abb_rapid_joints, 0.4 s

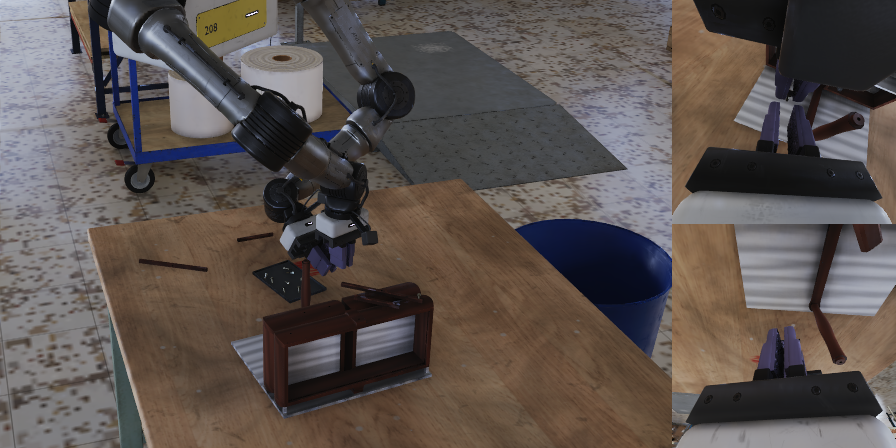R joints 68 9 -126 95 60 -57 -62, 351 -2 161, 0 0 -100, -26 -97 0, 6. L joints 36 17 -119 96 -36 -81 -66, 315 7 131, 85 -22 -49, -25 -97 0, 14. Torso joints 583. Base. Camera 1321 -1507 1174, -49 74 -46, 83 56 2
T_ROB_R: MoveAbsJ [68.4,8.7,-125.6,95.1,60.1,-56.5,-62.2], vmax, fine, tool0;
T_ROB_R: g_MoveTo 6.0;
T_ROB_L: MoveAbsJ [36.4,17.2,-119.1,95.6,-35.5,-81.4,-66.3], vmax, fine, tool0;
T_ROB_L: g_MoveTo 14.0;
Set_torso [582.8];
Set_base [0.0,0.0,0.0];

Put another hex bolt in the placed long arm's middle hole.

T_ROB_R: MoveAbsJ [68.6,8.8,-125.5,94.9,60.4,-56.5,-62.5], vmax, fine, tool0;
T_ROB_R: g_MoveTo 0.0;
T_ROB_L: MoveAbsJ [32.8,19.9,-122.0,100.9,-33.2,-83.3,-68.5], vmax, fine, tool0;
T_ROB_L: g_MoveTo 10.0;
Set_torso [584.5];
